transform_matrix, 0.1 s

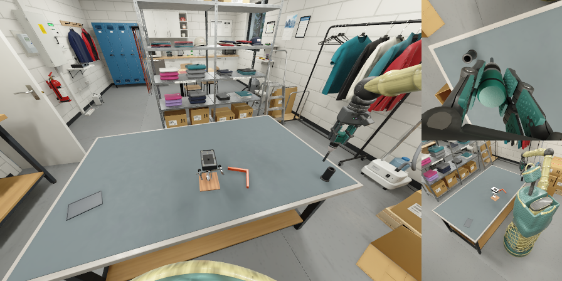R 794 -475 319, 0 -1 -100, 13 99 -1, 32. Base. Head 11 36. Camera 136 17 708, 79 16 -59, 20 -98 0
matrix: -0.992 0.129 -0.002 0.794 0.129 0.992 -0.009 -0.475 0.001 -0.009 -1.000 0.319; gripper: 0.032
base: 0.000 0.000 0.000
head: 0.197 0.635

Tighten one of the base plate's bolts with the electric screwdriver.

matrix: -0.994 -0.106 -0.003 0.780 -0.106 0.994 0.000 -0.427 0.003 0.000 -1.000 0.333; gripper: 0.010
